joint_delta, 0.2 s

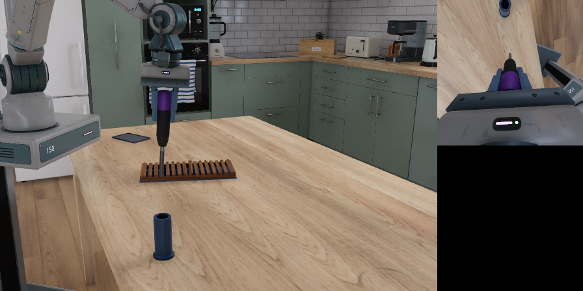R joints 39 33 32 93 -20 64 -114, 560 -150 286, -8 0 -100, -91 -40 7, 31. Torso joints 565. Base. Camera 990 -1156 513, -27 93 -27, 96 28 0

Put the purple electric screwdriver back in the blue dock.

R526545491429494512447490 B500500500
